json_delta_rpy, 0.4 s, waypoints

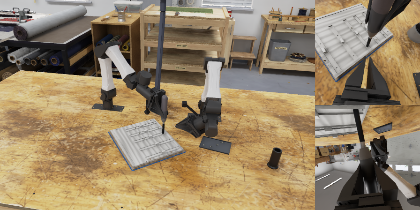R 293 88 136, 49 82 -29, -86 51 0, 31. L 306 160 86, -14 -74 -66, -98 18 0, 10. Camera 1373 222 798, -86 -14 -49, -17 99 2

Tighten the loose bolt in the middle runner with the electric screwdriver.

{"right": {"position": {"x": 0.0, "y": -0.2, "z": -0.1}, "rotation": {"roll": 0.1, "pitch": 0.3, "yaw": 0.1}, "grip": 0.35}, "left": {"position": {"x": -0.7, "y": -0.6, "z": 0.4}, "rotation": {"roll": -0.7, "pitch": 0.0, "yaw": 0.2}}}
